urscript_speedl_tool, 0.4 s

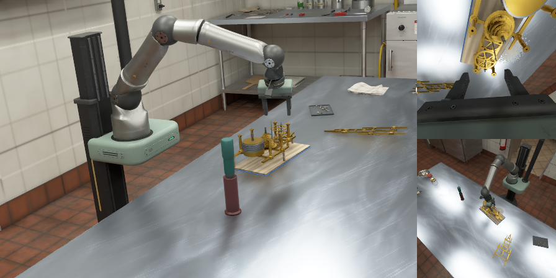R 192 517 1764, 7 92 38, -97 -2 24, 68. Base. Camera 1443, -3 32 95, 100 9 0

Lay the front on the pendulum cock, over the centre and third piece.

speedl(in_tool([0.000, 0.000, 0.000, 0.00, 0.00, 0.00]), a=5)
rq_move(98)
set_base([0.000, 0.097, 0.000])
